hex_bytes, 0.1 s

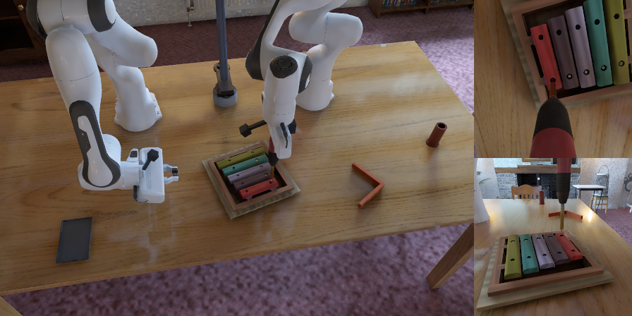R -200 1020 785, 98 15 16, 16 0 -99, 16. L 116 894 809, 0 100 0, -16 0 99, 35. Camera 1137, 0 77 64, 100 0 0

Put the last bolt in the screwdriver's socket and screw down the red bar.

800800800800800800CDE8017F9821800800800AF1
